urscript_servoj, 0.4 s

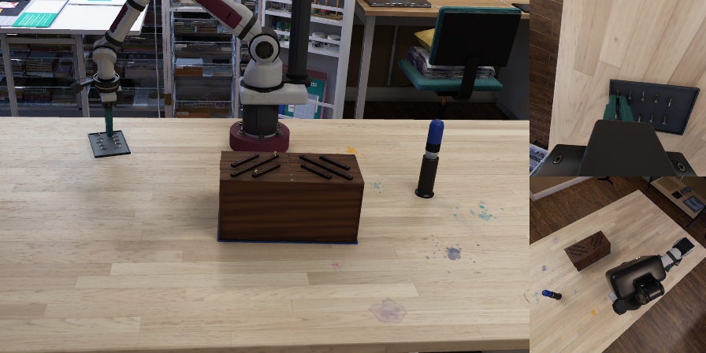R joints 93 47 100 -24 37 166, -53 -426 17, -13 -4 -99, 96 24 -14, 6. Camera 1669 -161 808, -87 9 -48, 8 100 4
servoj([1.6183, 0.8132, 1.7409, -0.4150, 0.6508, 2.8942])
rq_move(236)

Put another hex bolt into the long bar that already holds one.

servoj([1.6187, 0.7848, 1.7446, -0.4120, 0.6782, 2.8741])
rq_move(255)
